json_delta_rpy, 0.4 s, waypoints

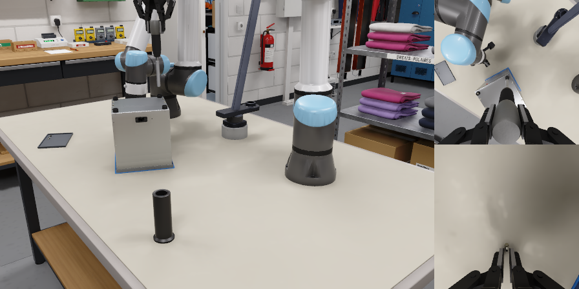R 314 -212 788, 8 -5 -100, 23 97 -3, 8. L 298 -42 1182, 2 0 -100, -60 80 -1, 34. Camera 964 1124 1275, -58 -74 -35, -79 62 0

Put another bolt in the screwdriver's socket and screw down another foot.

{"right": {"position": {"x": 0.0, "y": -0.1, "z": -3.6}, "grip": 0.11}, "left": {"position": {"x": 0.0, "y": 0.0, "z": 0.8}, "grip": 0.28}}
